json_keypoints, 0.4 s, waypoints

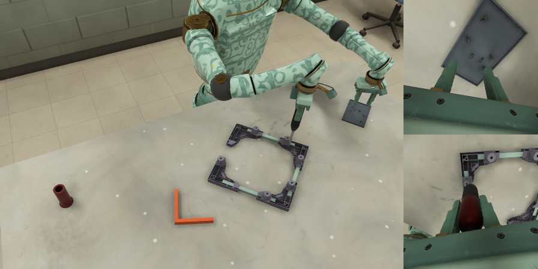R 563 -140 200, -1 -1 -100, 60 -80 0, 32. L 615 276 47, 0 -1 -100, -73 -69 0, 46. Base. Camera 1024 -966 1086, -51 42 -75, 63 78 0
{"right": {"points": [564.2, -139.2, 319.9, 547.3, -119.7, 199.9, 578.3, -161.0, 199.9]}, "left": {"points": [614.4, 277.2, 167.1, 590.5, 253.6, 47.2, 638.8, 299.2, 47.0]}, "base": [0.0, 0.0, 0.000]}

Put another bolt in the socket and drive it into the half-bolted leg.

{"right": {"points": [563.2, -139.3, 311.3, 555.7, -132.5, 191.3, 567.7, -148.5, 191.3]}, "left": {"points": [614.3, 277.2, 167.2, 590.4, 253.6, 47.3, 638.7, 299.1, 47.1]}, "base": [0.0, 0.1, 0.000]}
